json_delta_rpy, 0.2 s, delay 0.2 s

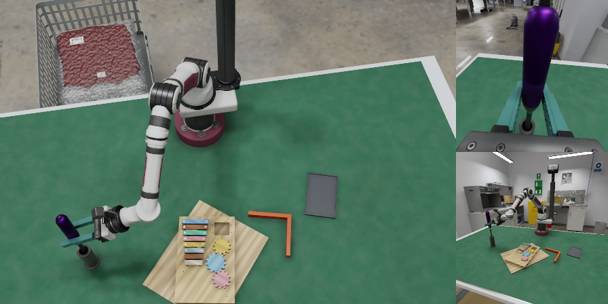R 421 -398 214, -1 -93 -37, -100 1 0, 31. Camera 978 -49 1504, -50 7 -87, 16 99 -1

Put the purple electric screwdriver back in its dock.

{"arm": {"position": {"x": -0.1, "y": -1.1, "z": -21.1}, "grip": 0.00}}
